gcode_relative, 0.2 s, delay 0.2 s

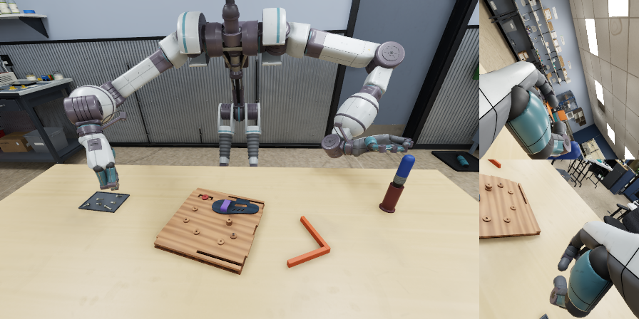R 722 -332 133, 0 -1 -100, 87 50 -1, 2, tips 24 42 134, 27 74 136, 9 54 93. L 566 602 197, 94 18 29, 21 -98 -6, 16, tips 24 -33 133, 26 -84 135, 9 -54 93. Base. Camera 1233 127 550, -85 -9 -52, -8 100 -3

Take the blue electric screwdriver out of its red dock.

T1 G91 G1 X0.0 Y0.0 Z0.0 A0.0 B0.0 C0.0 S1.9
T2 G91 G1 X-0.1 Y-0.3 Z0.3 A0.0 B-0.1 C0.5 S15.6
